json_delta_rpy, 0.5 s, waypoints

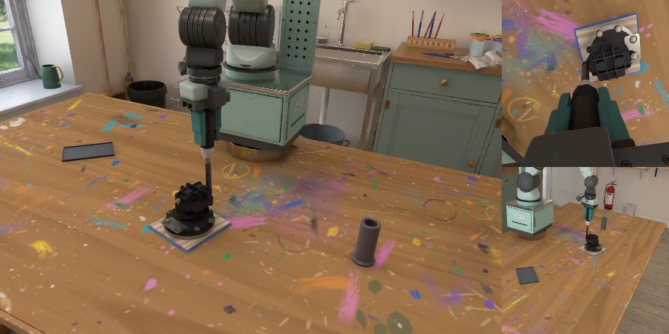R 389 53 204, 0 2 -100, 95 -31 0, 30. Camera 1057 463 545, -80 -37 -47, -43 90 3

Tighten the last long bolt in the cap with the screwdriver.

{"arm": {"position": {"x": 45.1, "y": -12.5, "z": 24.8}, "rotation": {"roll": -0.7, "pitch": 0.4, "yaw": -2.8}, "grip": 0.00}}
